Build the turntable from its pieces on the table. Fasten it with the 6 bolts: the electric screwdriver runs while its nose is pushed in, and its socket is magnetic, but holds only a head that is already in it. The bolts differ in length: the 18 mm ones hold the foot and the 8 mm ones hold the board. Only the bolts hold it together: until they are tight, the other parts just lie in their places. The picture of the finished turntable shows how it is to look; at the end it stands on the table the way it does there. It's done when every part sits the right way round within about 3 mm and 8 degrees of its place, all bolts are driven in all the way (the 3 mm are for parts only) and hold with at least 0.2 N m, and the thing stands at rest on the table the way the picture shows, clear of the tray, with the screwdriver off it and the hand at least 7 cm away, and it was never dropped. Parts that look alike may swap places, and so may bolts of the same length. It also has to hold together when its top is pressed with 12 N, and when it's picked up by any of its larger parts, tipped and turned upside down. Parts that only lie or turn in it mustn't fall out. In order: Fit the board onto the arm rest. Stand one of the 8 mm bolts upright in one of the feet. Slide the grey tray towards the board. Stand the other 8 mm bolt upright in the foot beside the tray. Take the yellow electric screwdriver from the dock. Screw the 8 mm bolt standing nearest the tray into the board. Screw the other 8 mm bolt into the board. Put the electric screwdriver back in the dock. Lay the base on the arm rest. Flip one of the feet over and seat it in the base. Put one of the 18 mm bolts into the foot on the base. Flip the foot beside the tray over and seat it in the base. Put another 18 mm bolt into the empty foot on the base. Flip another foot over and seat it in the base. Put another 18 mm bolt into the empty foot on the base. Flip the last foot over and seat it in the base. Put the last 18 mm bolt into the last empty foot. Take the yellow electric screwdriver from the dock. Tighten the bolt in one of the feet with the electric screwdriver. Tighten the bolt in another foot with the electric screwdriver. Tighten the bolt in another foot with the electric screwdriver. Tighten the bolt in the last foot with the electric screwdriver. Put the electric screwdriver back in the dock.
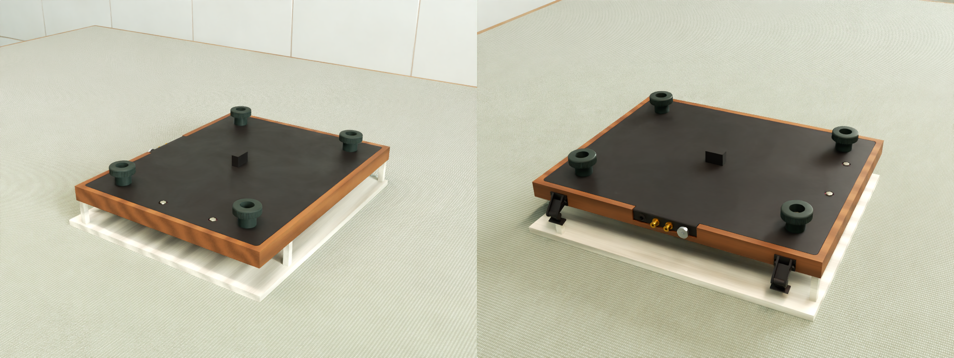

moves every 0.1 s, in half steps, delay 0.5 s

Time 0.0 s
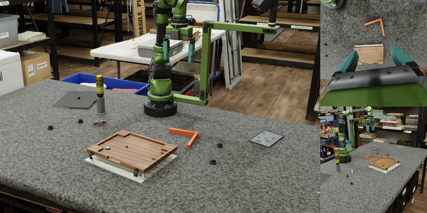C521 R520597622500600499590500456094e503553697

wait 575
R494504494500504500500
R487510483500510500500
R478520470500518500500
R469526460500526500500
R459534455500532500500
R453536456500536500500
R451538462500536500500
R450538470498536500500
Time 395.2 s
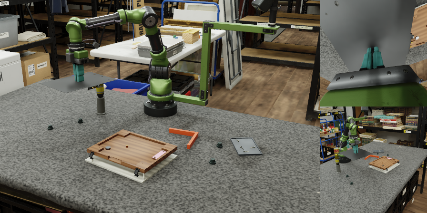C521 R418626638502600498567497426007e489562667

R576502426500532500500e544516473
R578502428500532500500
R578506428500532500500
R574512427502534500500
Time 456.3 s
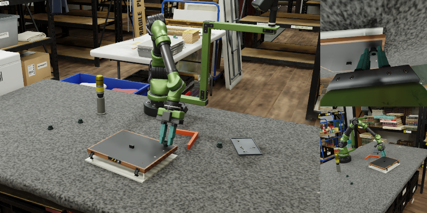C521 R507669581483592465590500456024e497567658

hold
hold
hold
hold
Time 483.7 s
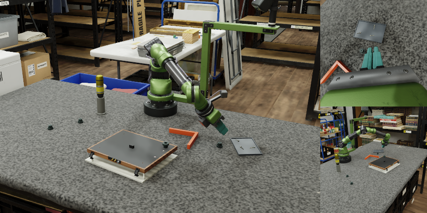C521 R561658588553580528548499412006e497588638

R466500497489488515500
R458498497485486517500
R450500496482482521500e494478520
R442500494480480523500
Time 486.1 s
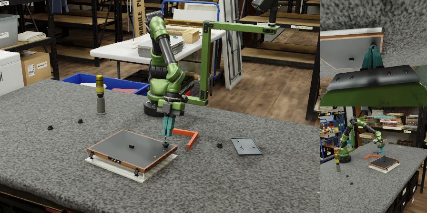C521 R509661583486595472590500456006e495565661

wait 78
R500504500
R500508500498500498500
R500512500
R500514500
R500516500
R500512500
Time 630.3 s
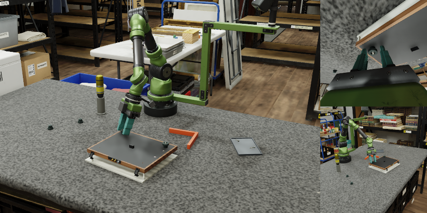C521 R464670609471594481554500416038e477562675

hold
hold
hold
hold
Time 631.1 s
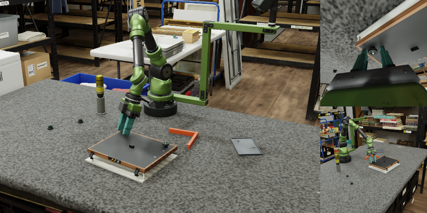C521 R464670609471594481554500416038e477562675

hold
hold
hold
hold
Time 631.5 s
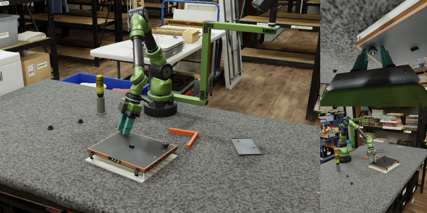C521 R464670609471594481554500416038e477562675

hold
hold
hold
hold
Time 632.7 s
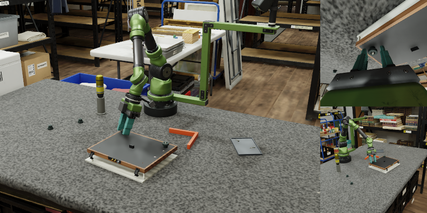C521 R464670609471594481554500416038e477562675

hold
hold
hold
hold
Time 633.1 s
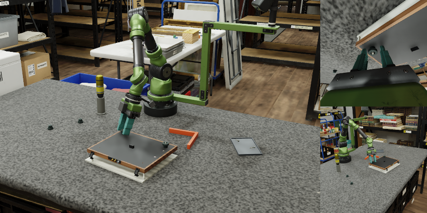C521 R464670609471594481554500416038e477562675

hold
hold
hold
hold
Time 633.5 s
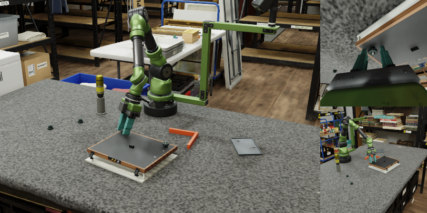C521 R464670609471594481554500416038e477562675

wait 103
R498488504500498498500e493498514
R491474507502496494500
R481472517509490489500
R472476526513484483500
R463484533518480477500
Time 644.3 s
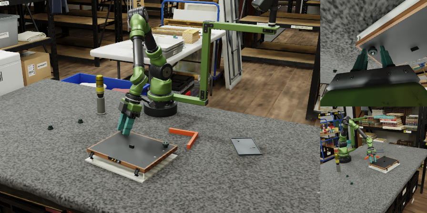C521 R464670609471594481554500416038e477562675

R461490535520478475500
R461494535520476477500
R461496535520476479500
R461496535522476480500
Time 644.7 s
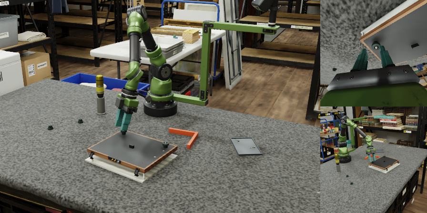C521 R460665612479597485560500420038e474561682

R461496535524476480500
R459498535525478482500
R459498535525478484500
R461498533525478484500
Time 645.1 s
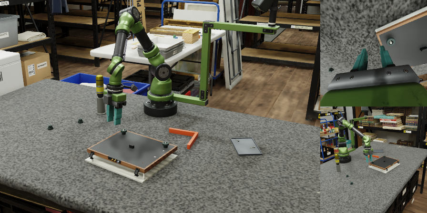C521 R451663620497600497572500431038e464564686

R464498531523478486500
R470500526521482490500e477526482
R478500520517486491500
R474500520517486491500
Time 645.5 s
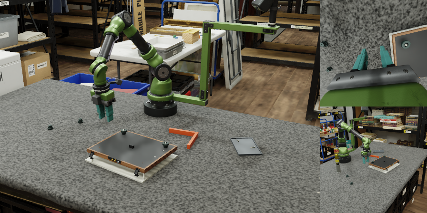C521 R443663627510598516583500444038e456570685

R468498526521484492500
R464500529525480492500
R462500531527478492500
R460502531529478492500
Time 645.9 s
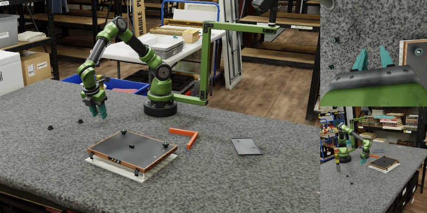C521 R436662633516593532589500455038e451576681

R460502531531478492505
R459504533531476492500
R459506533531476494500
R459508533530476496500
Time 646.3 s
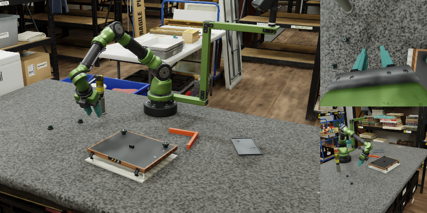C521 R429662639516585550595501468038e449581674

R459510533530476496497
R459516533530478498500
R462522531528478500500
R470528528522482502500e491532485
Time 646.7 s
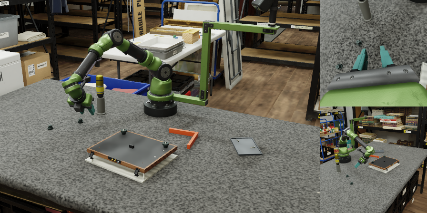C521 R420663646511571570599501485043e449587666

R478532524516488501500
R489530517508494501500
R495524510
R500516506
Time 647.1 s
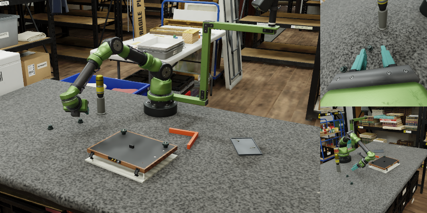C521 R412666653499553584600500501041e449594659

R500510504500500500500
R500506502
R500504500
hold
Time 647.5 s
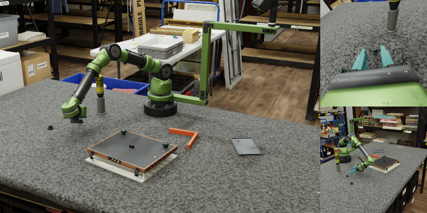C521 R409672657494547588600500507040e447598658

hold
hold
hold
hold
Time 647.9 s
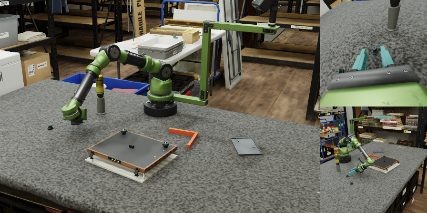C521 R408674658494547588600500507040e446599658

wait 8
R500504504500500500496
R499510516
R498518526
R498522532500500500506
R500524532
R500520522
R501514514
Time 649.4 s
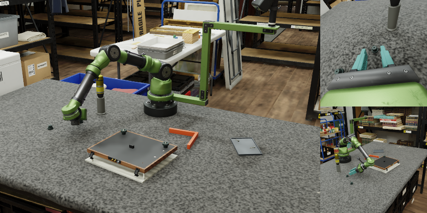C521 R408674658493547588600500507040e446599659

R499510508
R500508506
hold
R502502502
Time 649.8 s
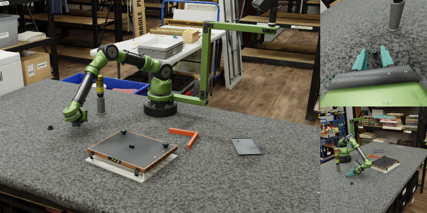C521 R408679665494547588600500507039e443600662

R502502500500500500464
R500500500
hold
hold
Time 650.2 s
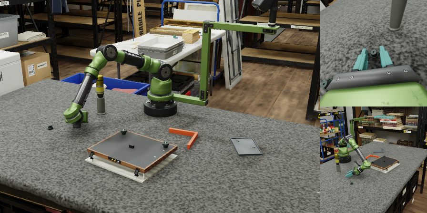C521 R408681667494547588600500507036e443600662

hold
hold
hold
hold
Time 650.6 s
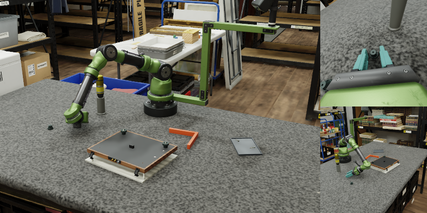C521 R408681667494547588600500507028e443600662

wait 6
R500498500496500500500
R500494500486500499500e492478529
R500488502476500498500
R500486502468500498500
R500488502464500497500
R498494502462500497500
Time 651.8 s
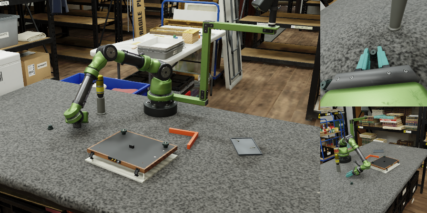C521 R408681667494548588600500507024e443600663

R498500500462500497500
R500502500462500497500
R500502502462500497500e514460557
R500500502462500497500e525456546
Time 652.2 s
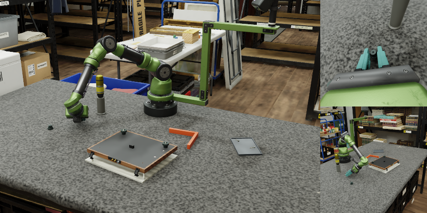C521 R408679667494566575600500507024e441591675

R500500500462500497500e529458540
R500502500462500497500e529462538
R500504500462500497500e527466536
R500504500462500497500e528470530
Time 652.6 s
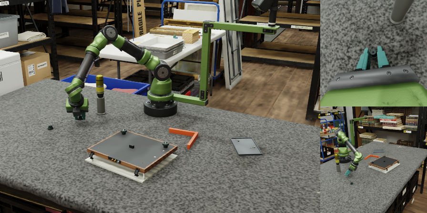C521 R408679667496584554600500507024e442583688

R500502500462500497500
R500502502462500497500
R500504500462500497500
R500504498462500497500
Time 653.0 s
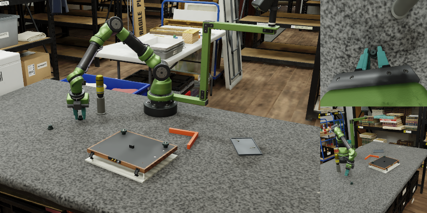C521 R408679667497595532600501507024e447576694

R500502498462500497500
R500504498462500497500
R498506498462500497500
R500508498466500497500
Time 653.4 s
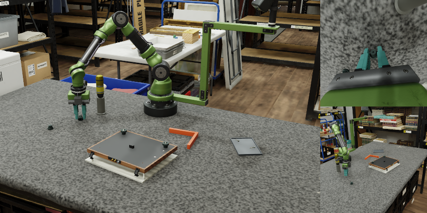C521 R408680668499600501600501507024e454569700

R500506496472500498500
R500504498480500498500
R500504498488500499500
R500504500492500499500e496502494
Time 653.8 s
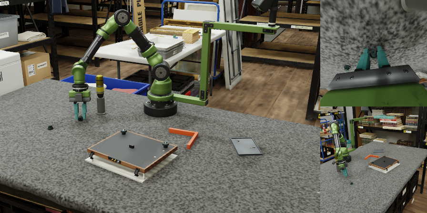C521 R408681668501596474600501507024e456568701

hold
R502500498498500500500
R500500498498500500516e498500494
hold
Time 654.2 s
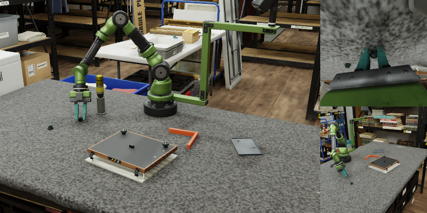C521 R408682667502591459600501507024e454569702

hold
hold
hold
hold
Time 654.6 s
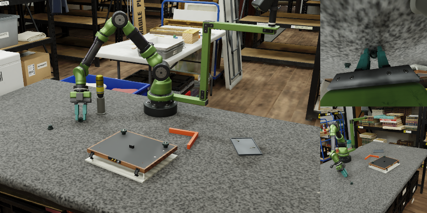C521 R408682667502590457600501507024e454569701

hold
hold
hold
hold
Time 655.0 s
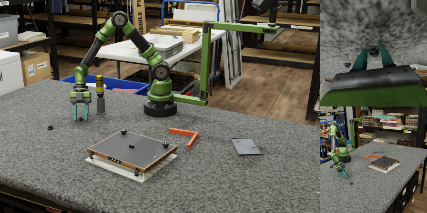C521 R408682667502590457600501507040e454569700

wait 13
R500498500508496501500
R500496500518492501500e513492461
R502494500528490502500
R502492500532488504503
R500494502536490505500
R500496502538494505500
R500498500538496507495
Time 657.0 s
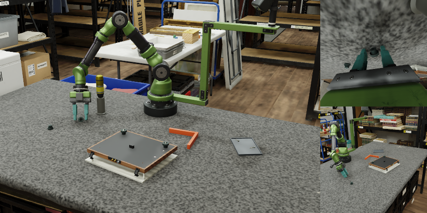C521 R408682667503593462600501510040e455569697

R500498500538498507500
R500500502538500507500
R500500502538500507505
R500498502538500507500
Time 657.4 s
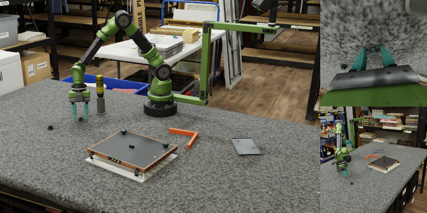C521 R408681667502599487599500517043e460567685

R502500502538500507500
R500500500536500507500
R500500500536500507500
R500500502538500507500
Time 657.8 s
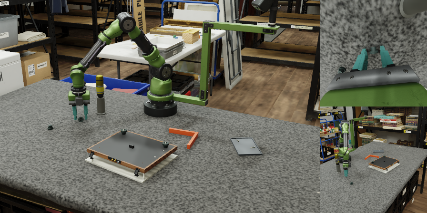C521 R408680667497599515598501518038e464569673

R500500502538500507500
R500500500536500507500
R500502500532500504500
R500504502524500504500
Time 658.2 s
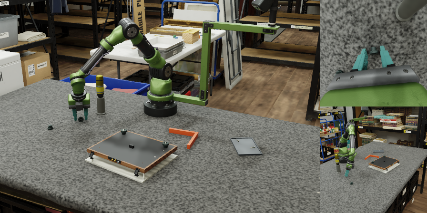C521 R408680668492591540598501518038e468575660

R500506500516500503500
R500504500508500501500
R500502500506500500500
hold
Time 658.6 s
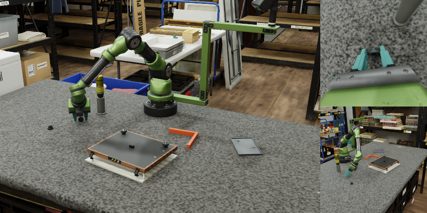C521 R408680668488577563598501518038e470584649

R500502500502500500500
R500502500500500500462
R500500500500500500500
R500500500
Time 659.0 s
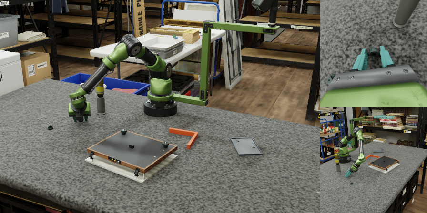C521 R408681668487571569598500518038e471588645

hold
hold
hold
hold
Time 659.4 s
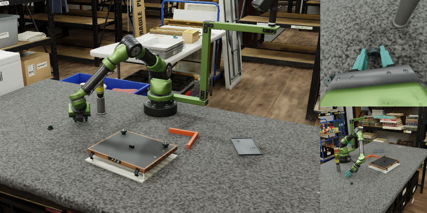C521 R408681668487571569598500518038e471589645

hold
hold
hold
hold
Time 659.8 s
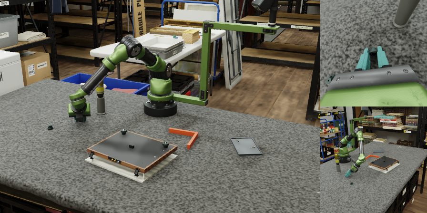C521 R408681668487571569598500518024e471589645

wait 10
R500494500
R500478498
R503462488496500500500
R510450471490500497500
R518444451482502497500
R526446428474502496500
R533452414466504495500
R537464409464504493500
R537474405462504493500
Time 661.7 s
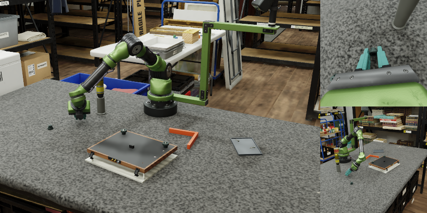C521 R409676666488572568598501517024e473583648

R540484401462504493500
R537488407466504495500
R532494424472502496500
R527498440476502496500e512492503
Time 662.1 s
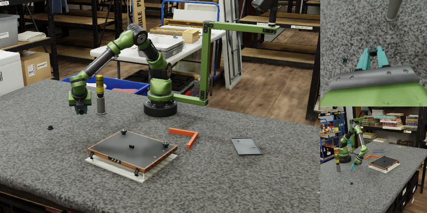C521 R415665650491585552599501515024e477574654

R519498455482502499500
R517498461484500499500
R522498452480502498500
R529498436476502496500
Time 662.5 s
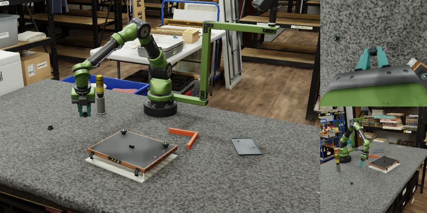C521 R423661630495596529599501513024e479571657

R536498419470502496500
R539500407464504497500
R540500403460504497500
R540500403460502497500
